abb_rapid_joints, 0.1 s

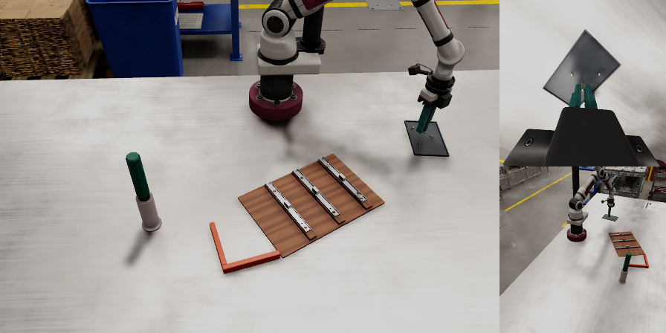R joints -68 47 92 -12 47 27, 171 412 794, 0 0 -100, 49 -87 0, 6. Camera 1082 -115 1591, -70 2 -72, 3 100 0
MoveAbsJ [-67.6,47.4,92.2,-12.4,46.6,26.5], vmax, fine, tool0;
g_MoveTo 6.2;

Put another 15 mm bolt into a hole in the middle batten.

MoveAbsJ [-64.7,44.5,94.0,-12.4,48.2,8.8], vmax, fine, tool0;
g_MoveTo 0.0;
